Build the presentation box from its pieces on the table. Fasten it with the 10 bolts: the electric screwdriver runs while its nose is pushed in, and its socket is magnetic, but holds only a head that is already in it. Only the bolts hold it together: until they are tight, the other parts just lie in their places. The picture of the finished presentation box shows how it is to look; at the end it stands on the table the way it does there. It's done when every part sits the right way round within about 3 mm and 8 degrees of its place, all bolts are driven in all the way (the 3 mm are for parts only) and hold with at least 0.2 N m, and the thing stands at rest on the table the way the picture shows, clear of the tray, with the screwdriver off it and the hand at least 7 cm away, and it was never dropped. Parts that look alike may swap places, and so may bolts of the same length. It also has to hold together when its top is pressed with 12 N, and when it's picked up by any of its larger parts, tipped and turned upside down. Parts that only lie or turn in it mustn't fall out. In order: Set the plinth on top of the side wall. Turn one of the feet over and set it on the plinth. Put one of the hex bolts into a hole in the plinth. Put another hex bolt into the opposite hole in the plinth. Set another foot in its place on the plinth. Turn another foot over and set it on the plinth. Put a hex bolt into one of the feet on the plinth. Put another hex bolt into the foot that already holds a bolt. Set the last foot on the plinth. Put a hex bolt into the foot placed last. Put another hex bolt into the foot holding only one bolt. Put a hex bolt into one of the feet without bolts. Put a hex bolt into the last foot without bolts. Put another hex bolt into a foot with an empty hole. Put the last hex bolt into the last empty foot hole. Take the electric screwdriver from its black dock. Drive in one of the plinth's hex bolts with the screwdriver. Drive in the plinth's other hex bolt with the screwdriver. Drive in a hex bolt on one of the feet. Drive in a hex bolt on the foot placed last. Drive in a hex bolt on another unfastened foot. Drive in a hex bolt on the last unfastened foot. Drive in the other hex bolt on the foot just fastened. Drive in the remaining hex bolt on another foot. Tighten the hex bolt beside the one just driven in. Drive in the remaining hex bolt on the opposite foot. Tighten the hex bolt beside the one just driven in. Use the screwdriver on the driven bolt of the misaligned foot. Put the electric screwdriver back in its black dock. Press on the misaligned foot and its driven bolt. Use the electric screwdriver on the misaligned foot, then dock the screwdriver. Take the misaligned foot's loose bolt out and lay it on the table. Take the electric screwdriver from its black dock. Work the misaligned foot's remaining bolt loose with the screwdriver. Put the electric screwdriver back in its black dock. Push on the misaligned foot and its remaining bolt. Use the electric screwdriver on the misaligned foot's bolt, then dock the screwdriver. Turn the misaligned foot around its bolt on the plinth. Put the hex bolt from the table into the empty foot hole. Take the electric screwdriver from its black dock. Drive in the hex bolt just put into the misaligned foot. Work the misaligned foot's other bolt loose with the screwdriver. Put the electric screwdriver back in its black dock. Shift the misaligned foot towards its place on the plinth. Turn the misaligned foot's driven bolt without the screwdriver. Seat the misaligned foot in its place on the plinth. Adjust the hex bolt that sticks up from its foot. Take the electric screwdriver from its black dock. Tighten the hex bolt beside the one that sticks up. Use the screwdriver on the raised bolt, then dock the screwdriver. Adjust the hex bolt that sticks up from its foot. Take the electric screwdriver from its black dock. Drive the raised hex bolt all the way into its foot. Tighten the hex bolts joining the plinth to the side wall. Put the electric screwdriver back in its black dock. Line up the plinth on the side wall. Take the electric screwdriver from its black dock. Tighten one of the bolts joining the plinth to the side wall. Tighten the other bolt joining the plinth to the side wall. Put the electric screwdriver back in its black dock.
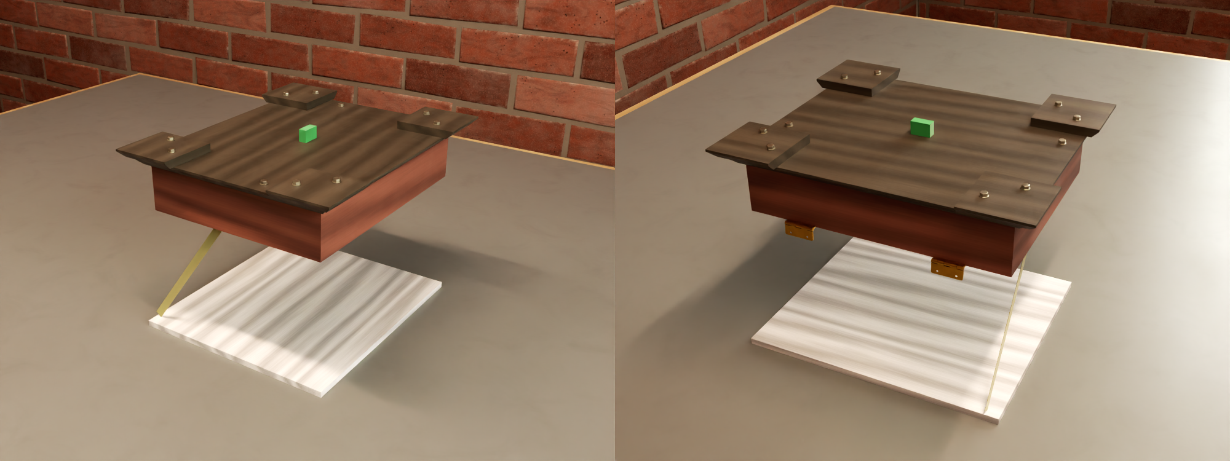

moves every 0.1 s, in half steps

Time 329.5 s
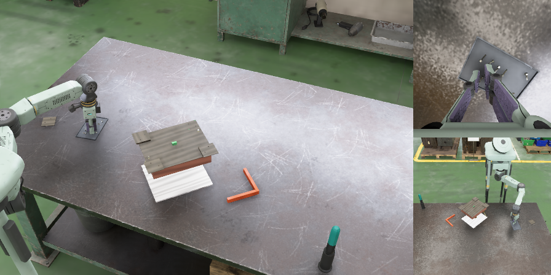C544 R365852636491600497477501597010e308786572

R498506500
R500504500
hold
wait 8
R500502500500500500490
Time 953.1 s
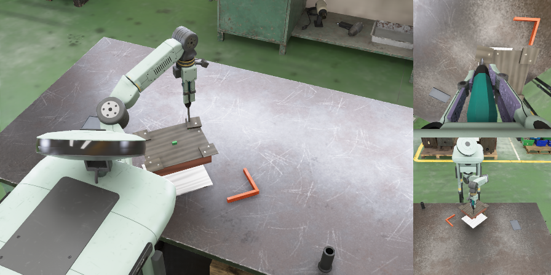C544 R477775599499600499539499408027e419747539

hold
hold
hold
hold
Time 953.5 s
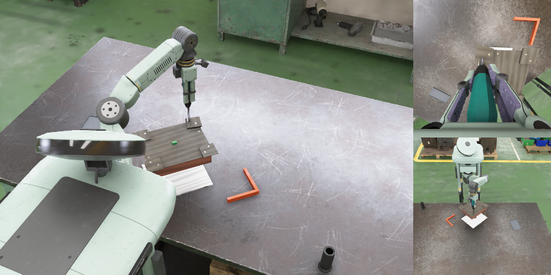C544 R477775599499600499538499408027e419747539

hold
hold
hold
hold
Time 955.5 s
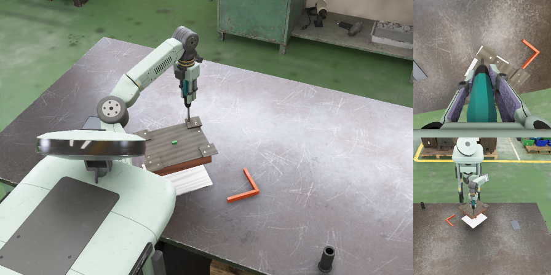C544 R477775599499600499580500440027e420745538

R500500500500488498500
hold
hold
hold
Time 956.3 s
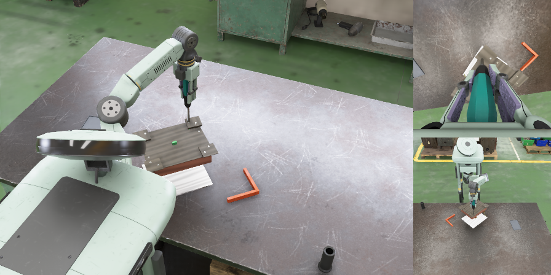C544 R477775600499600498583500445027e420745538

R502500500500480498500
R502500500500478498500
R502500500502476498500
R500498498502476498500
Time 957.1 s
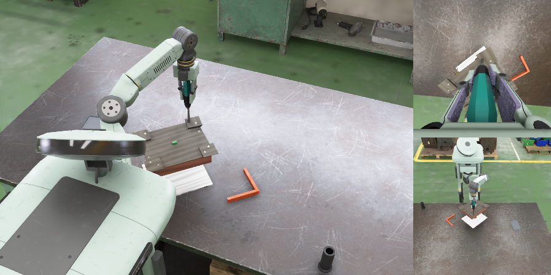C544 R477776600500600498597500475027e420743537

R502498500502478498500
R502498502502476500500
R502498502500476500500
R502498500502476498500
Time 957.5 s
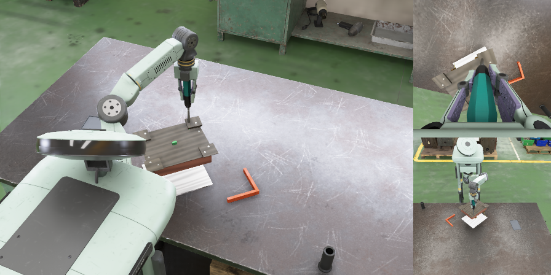C544 R477776600499600498599501489027e420743537

R500498500502482498500
R500498500
hold
hold
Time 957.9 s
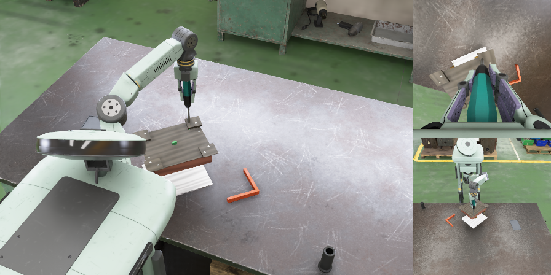C544 R477776600500600498600500497027e420742536

hold
hold
hold
hold
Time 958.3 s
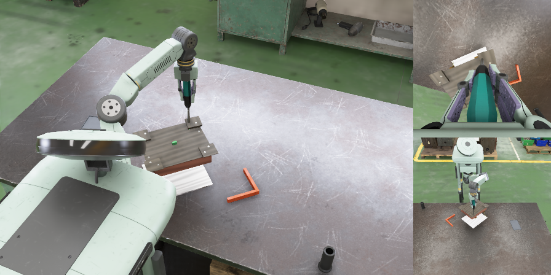C544 R477776600500600498600500497027e420742536

hold
hold
hold
hold
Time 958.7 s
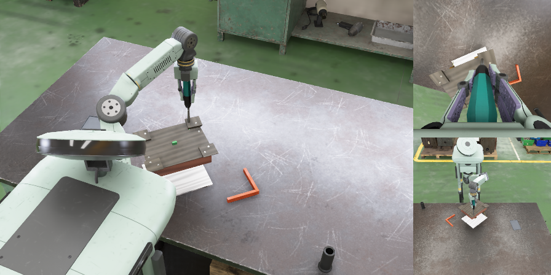C544 R477776600500600498600500497027e419742536

hold
hold
hold
hold
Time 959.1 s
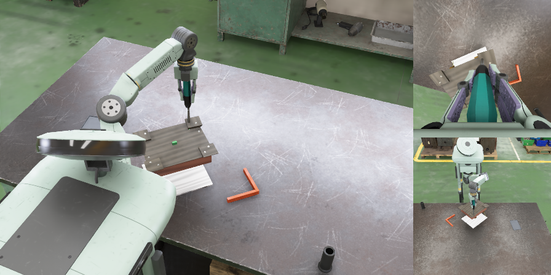C544 R477776600500600498600500497027e420742536

hold
hold
hold
hold
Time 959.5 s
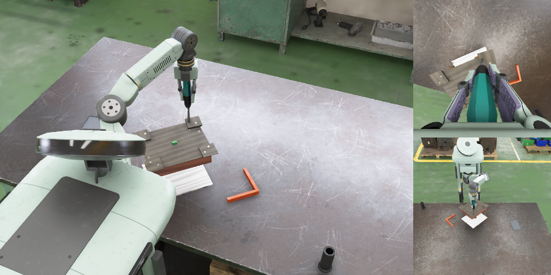C544 R477776600500600498600500497027e419742536

hold
hold
hold
hold
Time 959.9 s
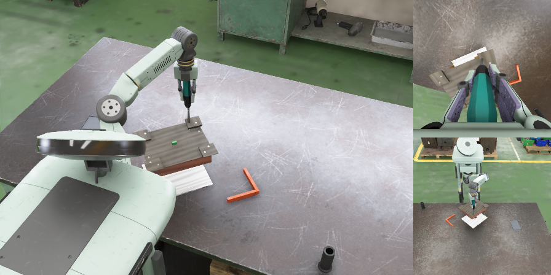C544 R477776600500600498600500497027e419742536

hold
hold
hold
hold
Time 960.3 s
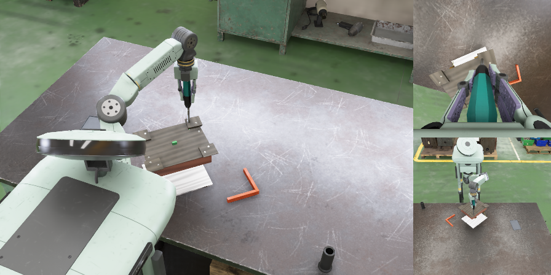C544 R477776600500600498600500497027e419742536

hold
hold
hold
hold
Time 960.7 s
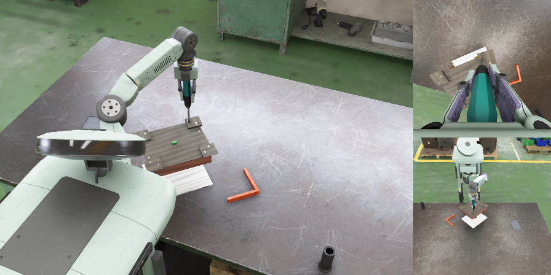C544 R477776600500600498600500497027e419742536

hold
hold
hold
hold
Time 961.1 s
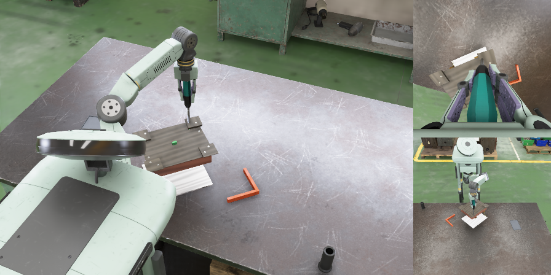C544 R477776600500600498600500497027e419742536

hold
hold
hold
hold
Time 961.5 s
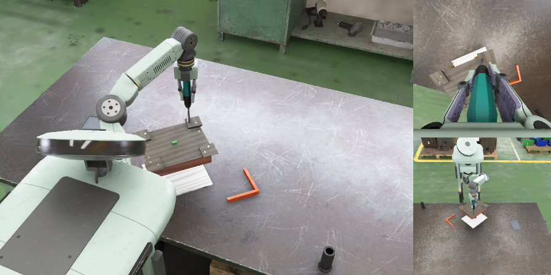C544 R477776600500600498600500497027e419742536

hold
hold
hold
hold
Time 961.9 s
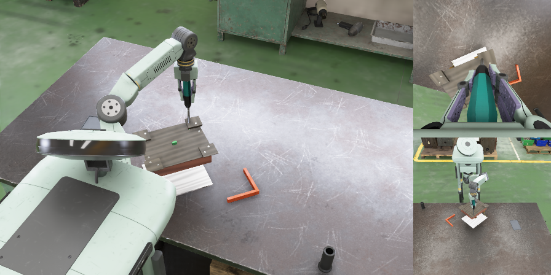C544 R477776600500600498600500497027e419742536

hold
hold
hold
hold
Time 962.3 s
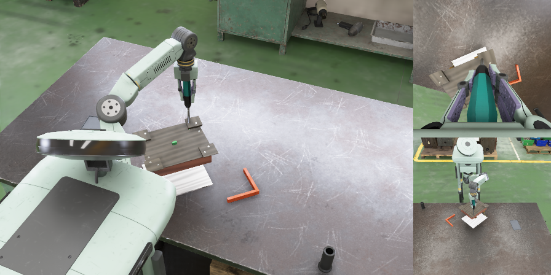C544 R477776600500600498600500497027e419742536

hold
hold
hold
hold
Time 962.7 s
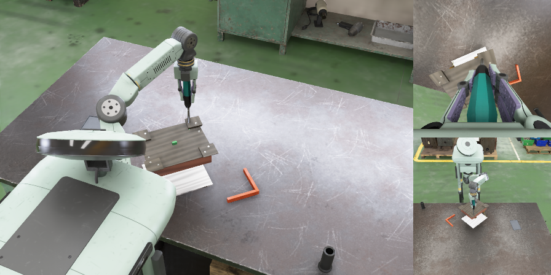C544 R477776600500600498600500497027e419742536

hold
hold
hold
hold
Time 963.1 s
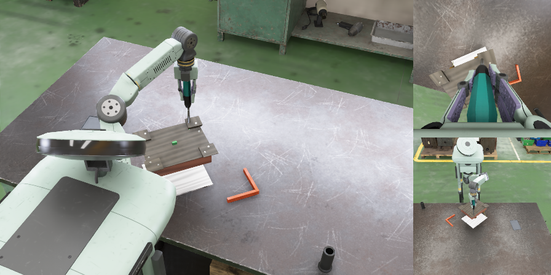C544 R477776600500600498600500497027e419742536

hold
hold
hold
hold
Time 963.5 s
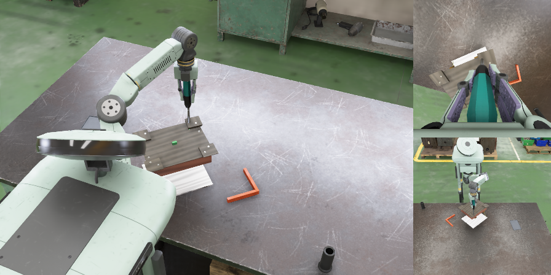C544 R477776600500600498600500497027e419742536

hold
hold
hold
hold
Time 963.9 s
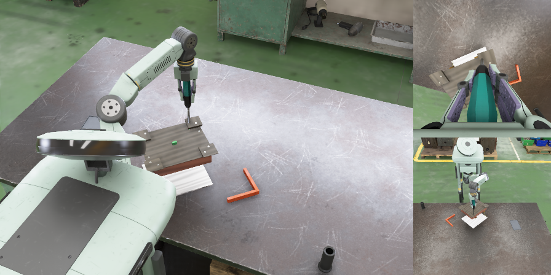C544 R477776600500600498600500497027e419742536

hold
hold
hold
hold
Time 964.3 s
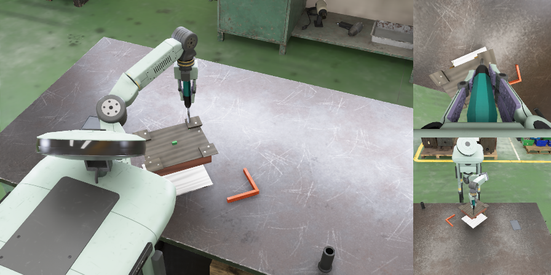C544 R477776600500600498600500497027e419742536

hold
hold
hold
hold
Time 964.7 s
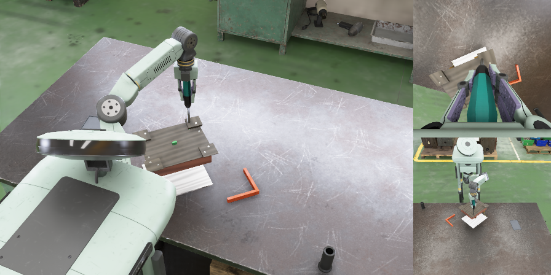C544 R477776600500600498600500497027e419742536

hold
hold
hold
hold
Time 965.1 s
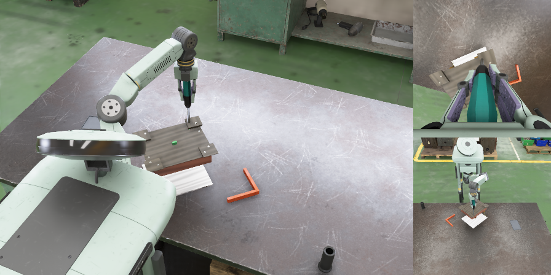C544 R477776600500600498600500497027e419742536

hold
hold
hold
hold
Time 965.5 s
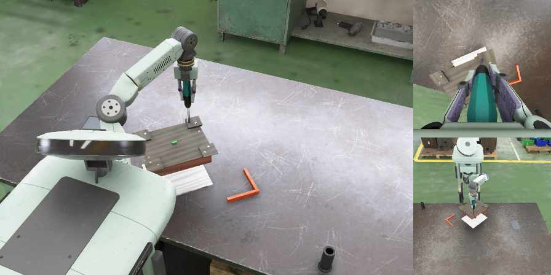C544 R477776600500600498600500497027e419742536

hold
hold
hold
hold
hold
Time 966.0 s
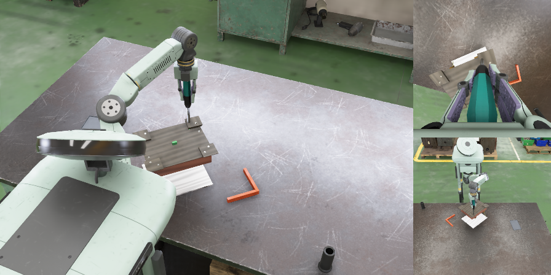C544 R477776600500600498600500497027e419742536

hold
hold
hold
hold
hold
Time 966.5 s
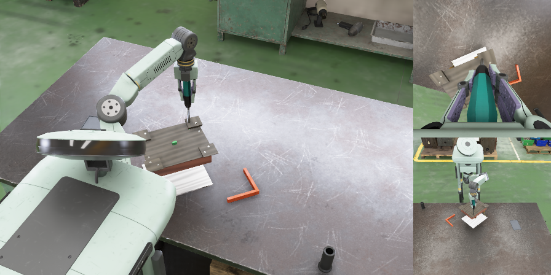C544 R477776600500600498600500497027e419742536

hold
hold
R500498500502500498500
hold
hold
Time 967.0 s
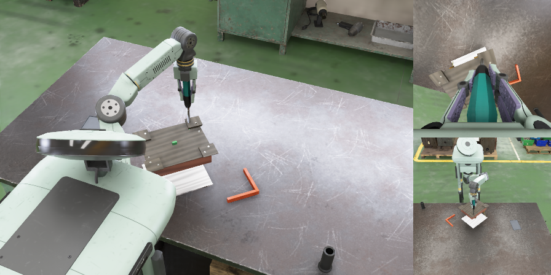C544 R476776600500600498600499497027e419742536

hold
hold
R502498500502494500500
R502498500502460500500
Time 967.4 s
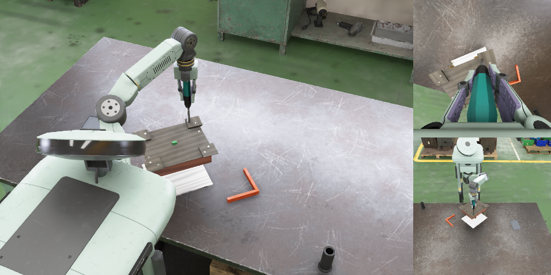C544 R477776599500600499600500501027e419742536

R500498500502420498500e498506500
R500498502502396498500
R500498502500390498500e495508505
R500498502502390498500
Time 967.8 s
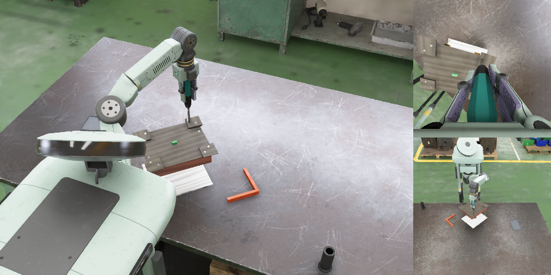C544 R477776600501600498574500567027e419743536

R500498500502392498500e491496497
R500498500502390500500e496506501
R502498502502390500500
R500498502500390500500
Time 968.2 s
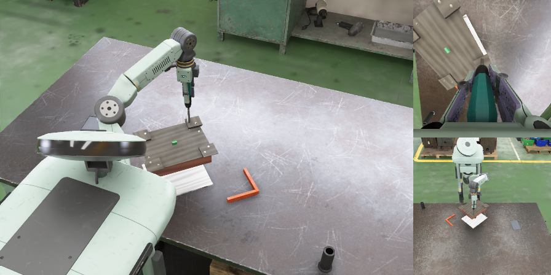C544 R477776600501600500506500600027e418743536

R500498502502396498500
R500498500502428500500
R500498500502472500500
hold
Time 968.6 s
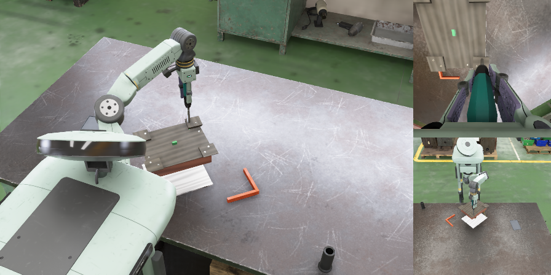C544 R476776599502600500465500594027e418740534

hold
hold
hold
hold
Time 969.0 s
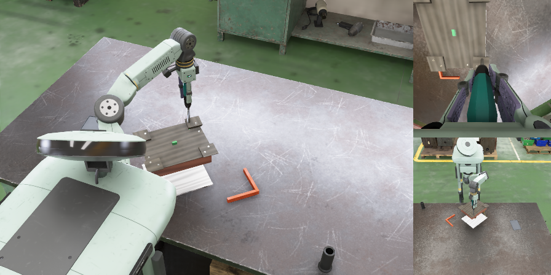C544 R476776600502600500465500594027e418741534

hold
hold
hold
hold
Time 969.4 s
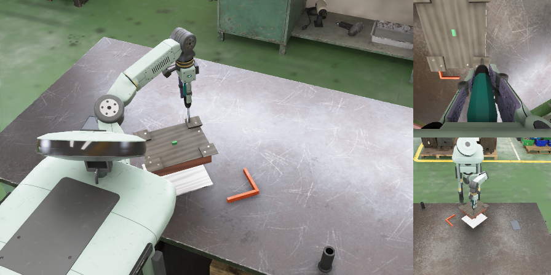C544 R476776600502600500465500594027e418741534

hold
hold
hold
hold
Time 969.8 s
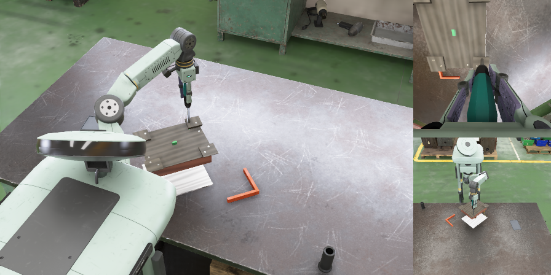C544 R476776600502600500465500594027e418741534

hold
hold
hold
hold
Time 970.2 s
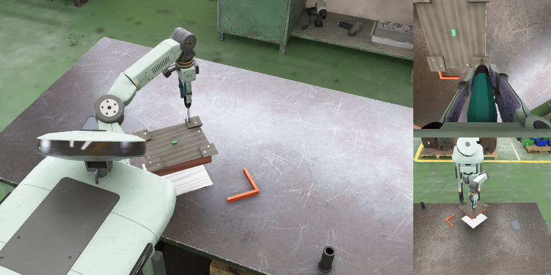C544 R476776600502600500465500594027e418741534

hold
hold
hold
hold
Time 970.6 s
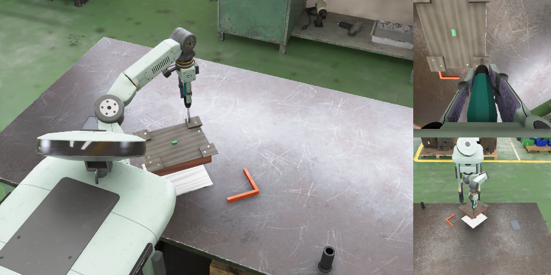C544 R476776600502600500465501594027e418741534

hold
hold
hold
hold
